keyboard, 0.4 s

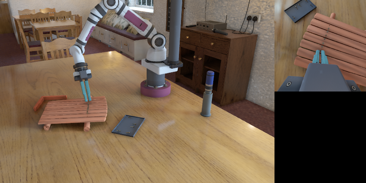R -246 498 1032, 21 88 -43, -92 3 -39, 6. Camera 550, -1 41 91, 100 1 0

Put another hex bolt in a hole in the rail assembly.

> f4 x6
